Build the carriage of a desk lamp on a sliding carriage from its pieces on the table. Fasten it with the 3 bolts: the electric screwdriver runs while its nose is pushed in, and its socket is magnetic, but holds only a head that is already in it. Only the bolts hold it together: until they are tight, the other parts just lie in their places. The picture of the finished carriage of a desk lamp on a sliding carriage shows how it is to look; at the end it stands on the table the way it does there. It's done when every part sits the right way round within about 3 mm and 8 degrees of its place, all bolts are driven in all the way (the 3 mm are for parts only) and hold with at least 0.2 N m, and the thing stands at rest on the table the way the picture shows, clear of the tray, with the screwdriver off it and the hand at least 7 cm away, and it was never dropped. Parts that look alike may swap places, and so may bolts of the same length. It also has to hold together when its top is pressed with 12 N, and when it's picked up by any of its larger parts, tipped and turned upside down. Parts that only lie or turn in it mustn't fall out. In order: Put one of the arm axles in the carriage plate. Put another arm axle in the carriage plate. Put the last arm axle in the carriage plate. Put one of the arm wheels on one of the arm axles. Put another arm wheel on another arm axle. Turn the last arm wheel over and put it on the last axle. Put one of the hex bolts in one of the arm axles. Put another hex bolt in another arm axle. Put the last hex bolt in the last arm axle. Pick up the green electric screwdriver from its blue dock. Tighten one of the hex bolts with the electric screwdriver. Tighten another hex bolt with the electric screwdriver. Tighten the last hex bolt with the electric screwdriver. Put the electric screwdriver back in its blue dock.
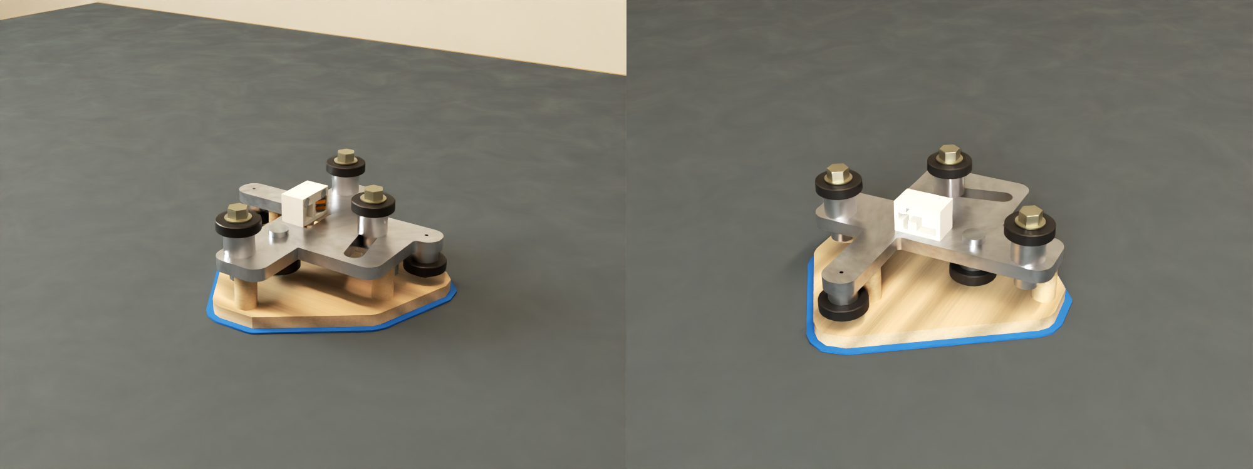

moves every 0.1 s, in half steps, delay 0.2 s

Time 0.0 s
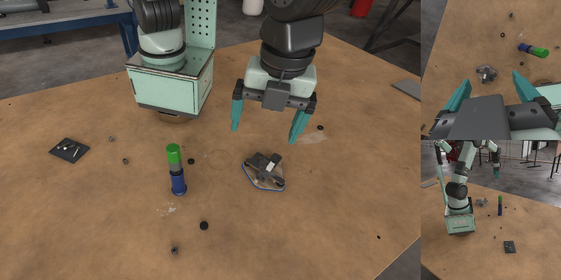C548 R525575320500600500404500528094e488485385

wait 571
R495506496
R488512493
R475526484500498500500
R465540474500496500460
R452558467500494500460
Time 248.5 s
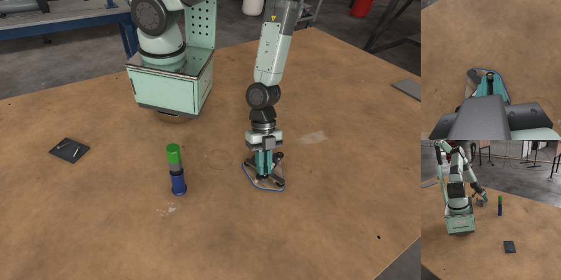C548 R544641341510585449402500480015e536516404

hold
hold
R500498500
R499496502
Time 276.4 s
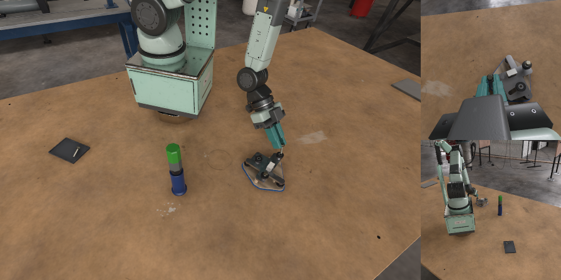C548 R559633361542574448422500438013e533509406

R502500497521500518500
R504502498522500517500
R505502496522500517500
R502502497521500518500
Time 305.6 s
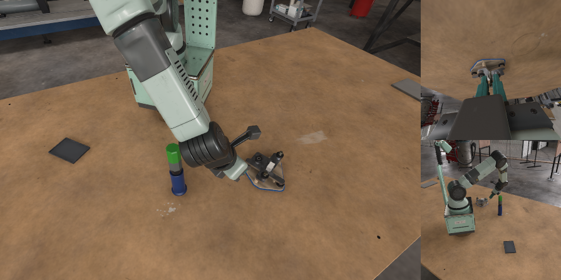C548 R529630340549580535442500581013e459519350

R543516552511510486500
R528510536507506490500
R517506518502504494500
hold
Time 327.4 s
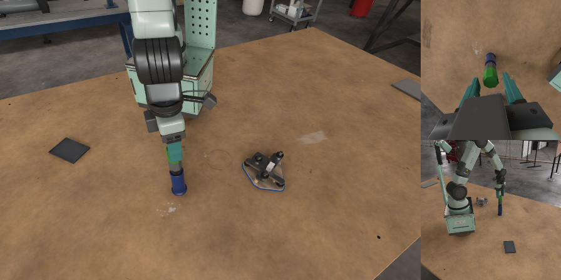C548 R479609334500600500466500594052e470484381

R497550500
R498540499
R500526500
R500514500
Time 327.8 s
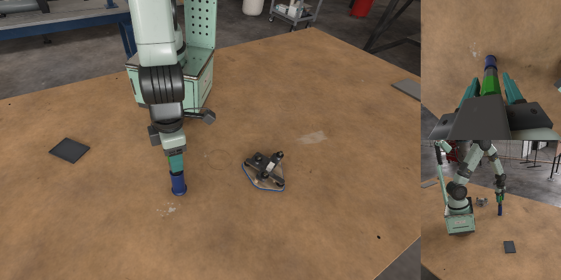C548 R479619334500600500466500594052e471490374

R500506500
R500502500
hold
R500500500500500500460
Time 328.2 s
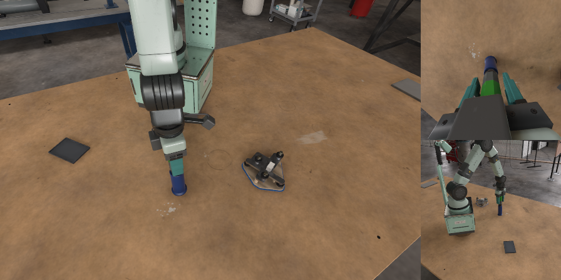C548 R479621334500600500466500594052e471491373

R500500500500500500460
R500500500500500500460
R500500500500500500460
R500500500500500500466
hold
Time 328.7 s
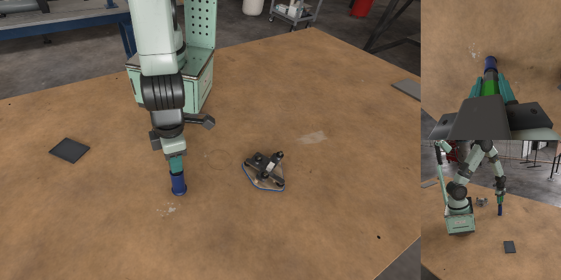C548 R479621334500600500466500594033e471491373

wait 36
R500492500
R500482500
R502462501
R502438501
R501418498
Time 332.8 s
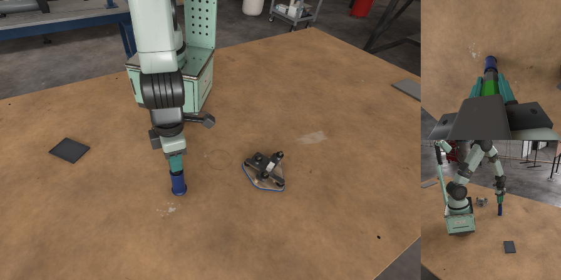C548 R479619334500600500466500594033e471488375

R501406498
R513410500500498500500
R528426503
R551448505500498500500
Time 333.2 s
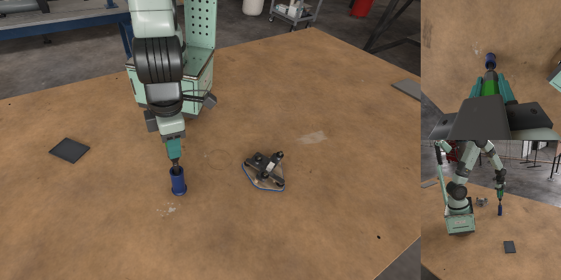C548 R480599334500600500466500594033e469480388

R574468505500496497500
R588486506500494500500e523504500
R597496507500494500500
R601504508500496500500
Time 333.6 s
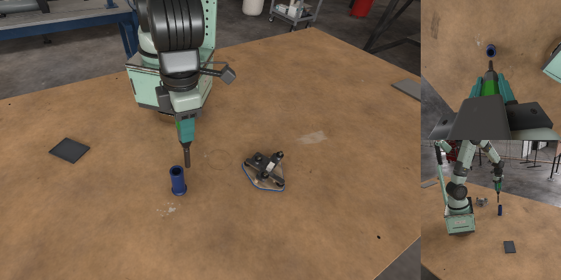C548 R492591335500600499464500593033e473478392

R601508505500496500500
R601514505501494498500
R601518505501494498500
R597526507498494499500
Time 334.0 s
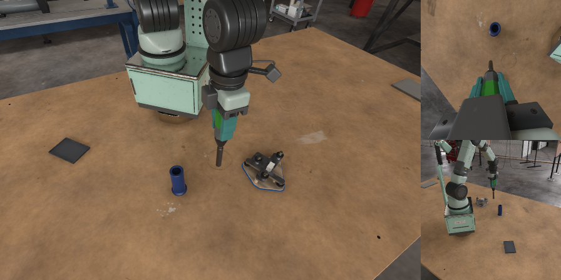C548 R514593336499600500460500592033e483482389

R593532509498494499500
R587536510
R572532507500496500500
R555524503
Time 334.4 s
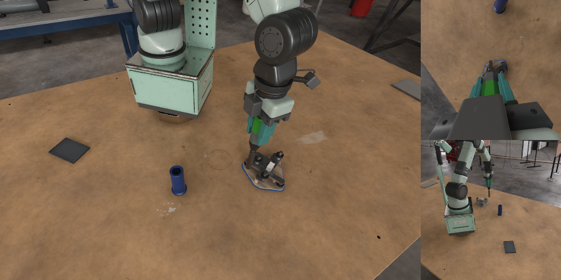C548 R535599338500600500456500590033e495489385

R532512501
R516506502
hold
hold
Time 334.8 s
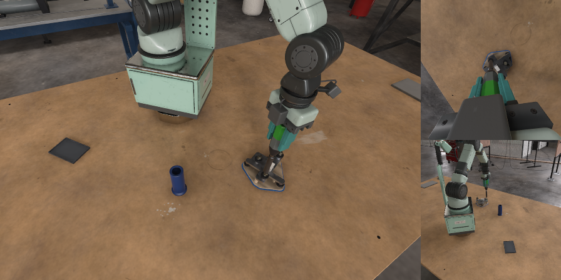C548 R545604339500600500455500589033e500493383

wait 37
R500500500
R500502500
R499504502
R499504502
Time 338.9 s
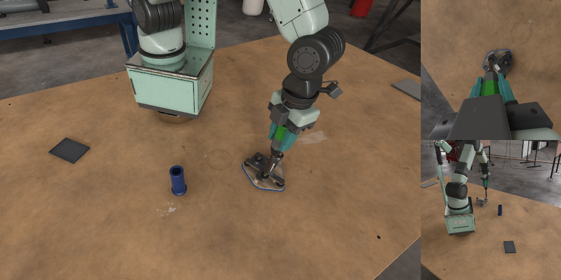C548 R545604339500600500455500589033e501493383

R500502500
hold
hold
hold
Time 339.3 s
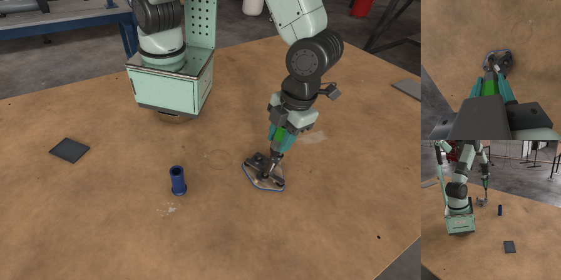C548 R545605339500600500455500589033e501494383

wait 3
R498502499
R497506500
R499506502
R500504500
R497506500
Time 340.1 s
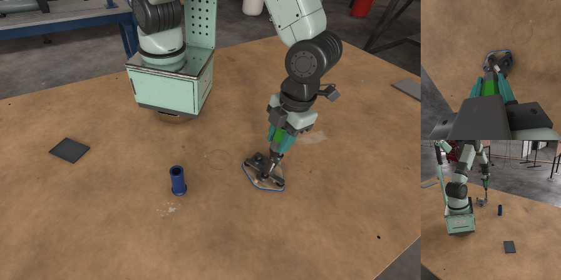C548 R545606339500600500455500589033e501494382

R494510501
R494510501
R494510501
R497512500
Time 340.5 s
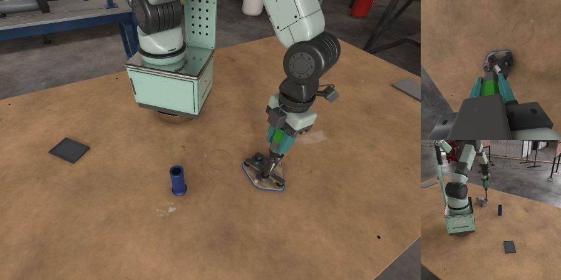C548 R545607339501600500455501589033e501494382

R497512500
hold
R499508502
R499508502
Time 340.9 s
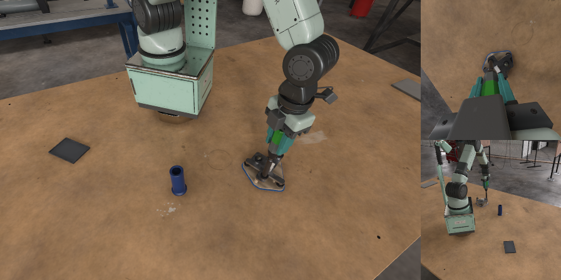C548 R544608339500600500455500589033e501495382

R499510502
R500512500
R500514500
hold
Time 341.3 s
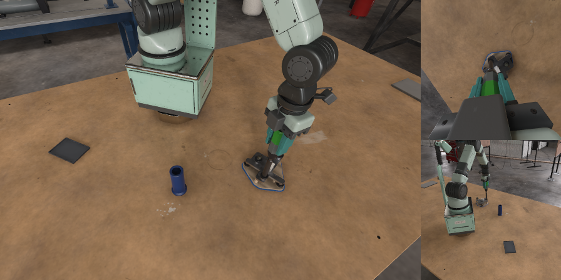C548 R544608339500600500455500589033e501495382

hold
hold
hold
hold
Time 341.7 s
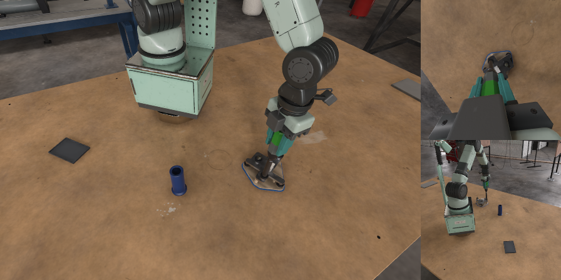C548 R544609339500600500455500589033e501495381

hold
R500512500
hold
hold
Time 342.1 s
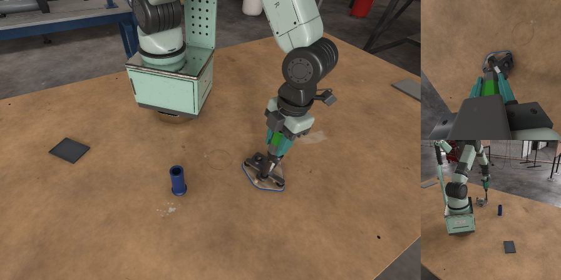C548 R544609339500600500455500589033e502495381

R499510502
hold
hold
R500510500
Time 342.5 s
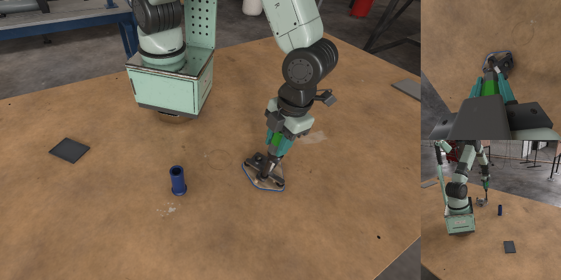C548 R544609339500600500455500589033e502495381

hold
hold
R499510502
hold
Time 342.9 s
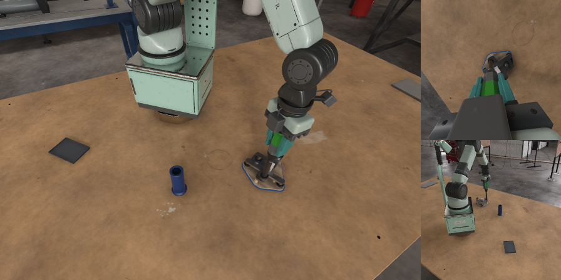C548 R544609339500600500455500589033e502495381

hold
hold
hold
hold
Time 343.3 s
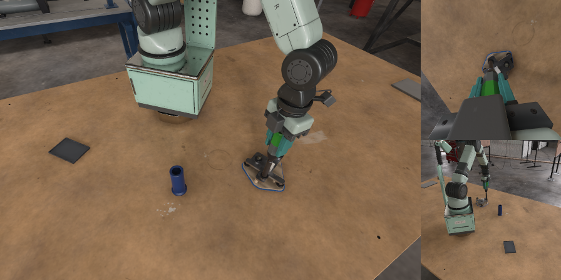C548 R544609339500600500455500589033e502495381

hold
R499510502
hold
hold
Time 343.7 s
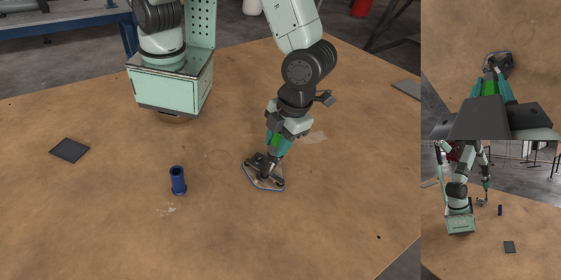C548 R544610339500600500454500589033e502495381

hold
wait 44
R502508501
R502504501
R499498502
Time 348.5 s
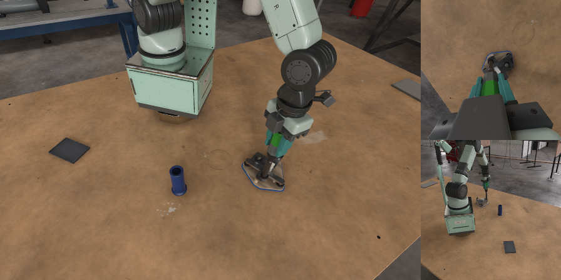C548 R544610339500600500455500589033e502496381

R499492502
R499486502
R500480503
R500472507500498500500
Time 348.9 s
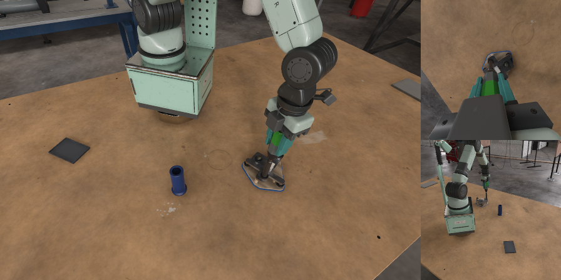C548 R544608339500600499455501589033e501495382

R498476516500496500500
R496482532500496500500
R495490546500494500500
R492496554500492500500
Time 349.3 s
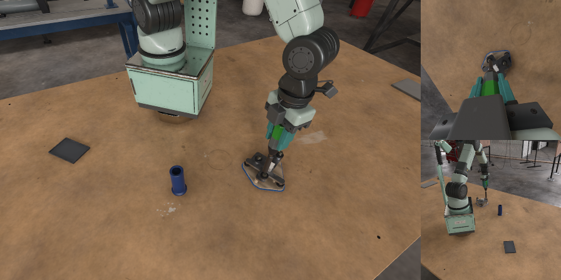C548 R544604342500600499453501589033e499491385

R492500551502494501500
R494502538502496501500
R496502522500496500500
R498500509
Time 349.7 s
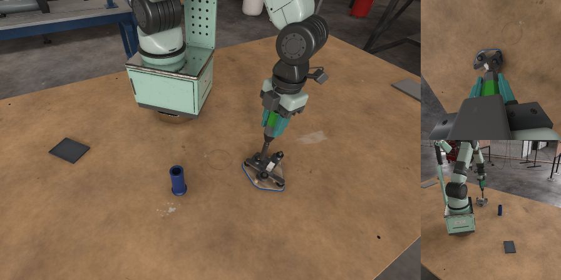C548 R542604353500600500449500586033e499487390

hold
hold
hold
R500498500
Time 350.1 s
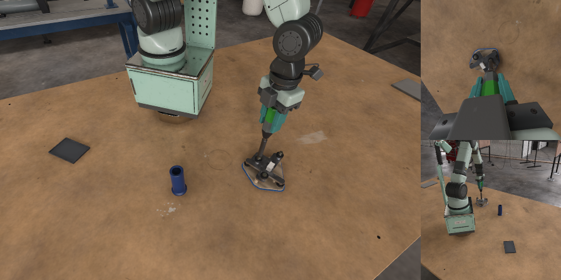C548 R542604355500600500448500586033e498487391

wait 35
R501500498
R501504498
R500506500
R500504500
hold
hold
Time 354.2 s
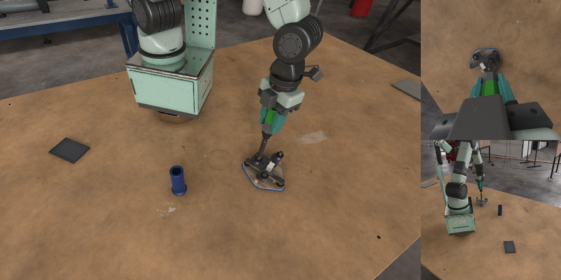C548 R542605355500600500448500586033e499487390

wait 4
R500500500
R500502503
R500504503
R500506500
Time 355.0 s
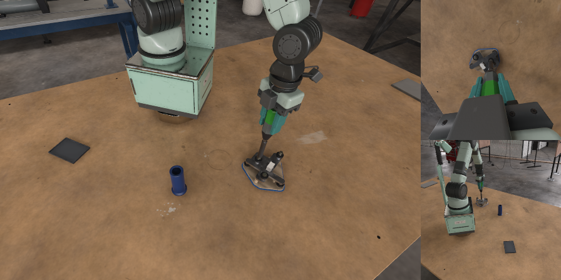C548 R542606355500600500448500586033e499487390

R498508499501500498500
R498508499
R498510499
R500512500
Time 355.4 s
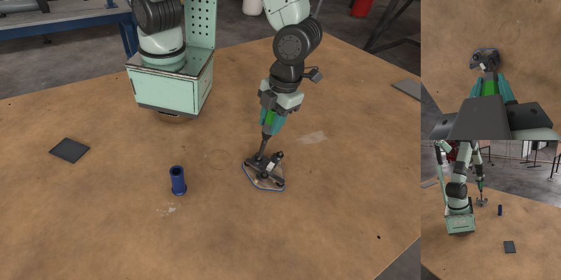C548 R542606354500600500448500586033e499488390

R500512500
R500506500
hold
R500506500
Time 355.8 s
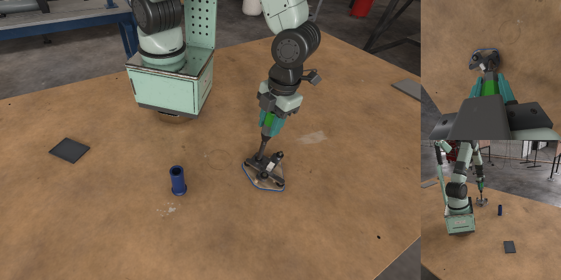C548 R542607354500600500448500586033e500488389

hold
R502508501
R502510501
R500514500
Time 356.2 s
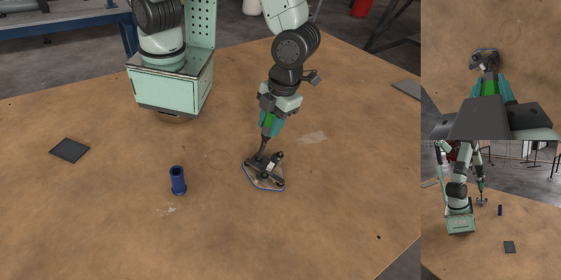C548 R542608354500600500448500586033e500489389

hold
R499512502
hold
hold
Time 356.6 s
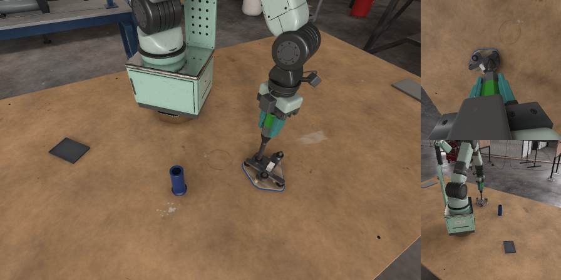C548 R542608354500600500448500586033e500489389

R500512500
hold
R500512500
hold
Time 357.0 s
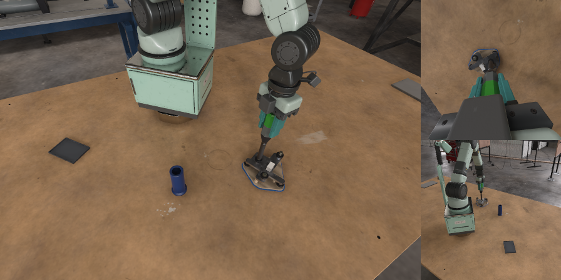C548 R542609354500600500448500586033e500489389

R499512502
hold
hold
hold
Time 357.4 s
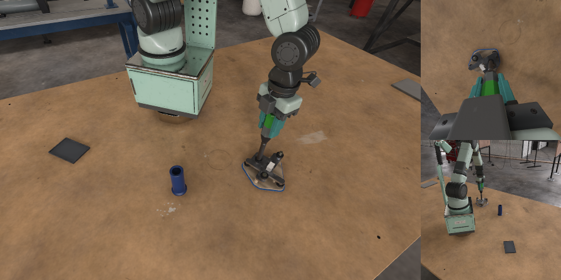C548 R542609354500600500448500586033e500489389

hold
hold
R500510500
hold
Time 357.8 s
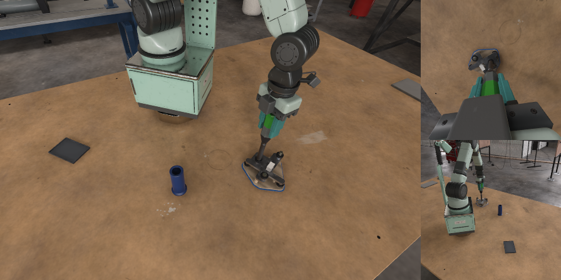C548 R542609354500600500448500586033e500489389

hold
R499510502
hold
R500510500
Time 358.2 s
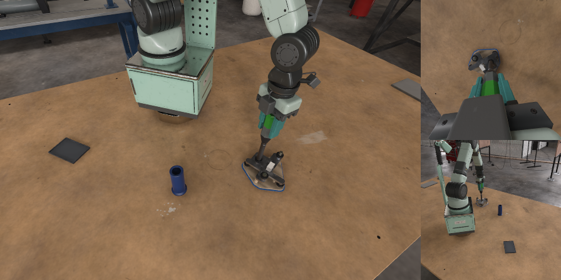C548 R542609354500600500448500586033e501489389

R500510500
hold
hold
hold
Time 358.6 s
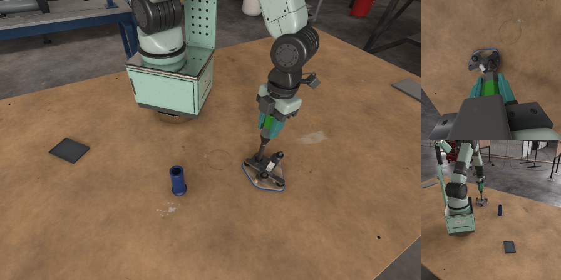C548 R542609354500600500448500586033e501489388

hold
hold
R500508500
hold
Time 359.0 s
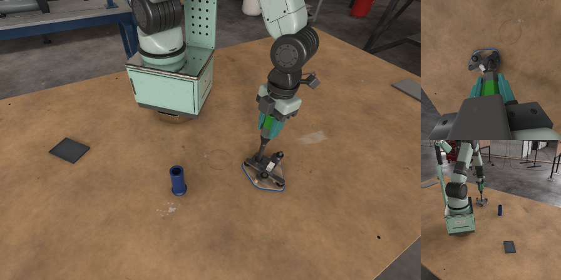C548 R542610354500600500448500585033e501490388

R500510500
hold
hold
hold
hold
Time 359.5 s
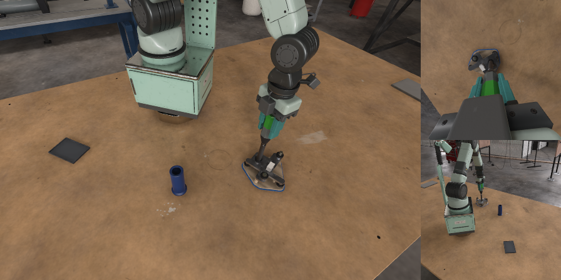C548 R542610354500600500448500586033e501490388

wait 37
R500508500
R500504500
R500498500
R500492500
R500486500
R502480501
R506474502500498500500
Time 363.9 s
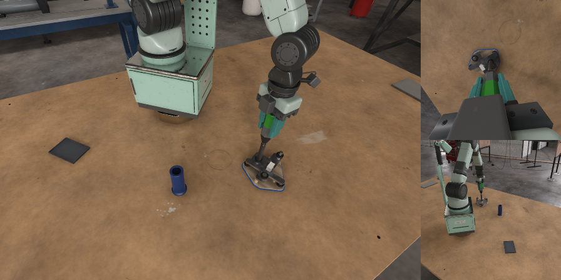C548 R542608354500600500448500586033e500489389

R512476504500492500500
R525482506500484500500
R537488510500478500500
R549494511500472500500
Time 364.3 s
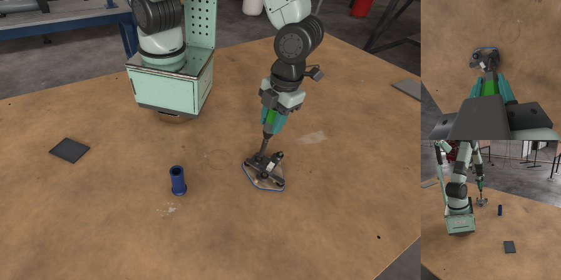C548 R545604355500600500443500582033e499487391

R553498512500468500500
R550500513500470500500
R545502513500472500500
R531504508500480500500
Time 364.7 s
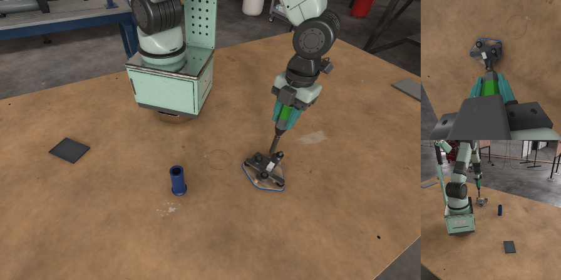C548 R554603357500600500428500570033e504490390

R519504504501488498500
R510502503501494498500
hold
hold
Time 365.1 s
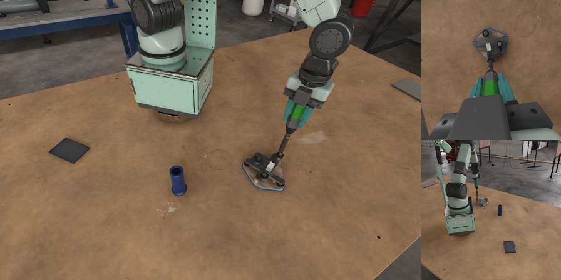C548 R561604359500600501420500560033e506493389

hold
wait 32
R500500500499500502500
R500502500
R502502501
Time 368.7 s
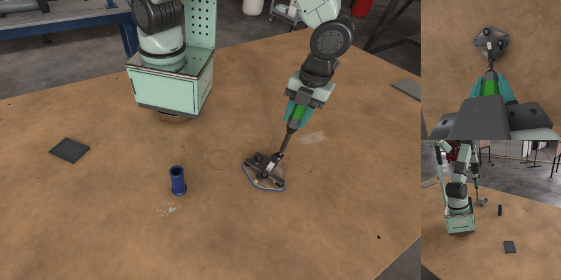C548 R561605359500600500420500560033e507493389

R502502501
R500500500
hold
hold
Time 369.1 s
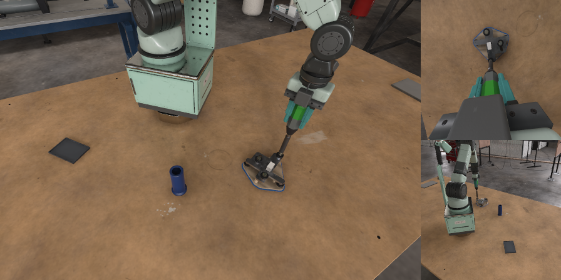C548 R561605359500600500420500560033e507493389

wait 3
R503500500
R503504500
R502506501
R500504500
R497506500
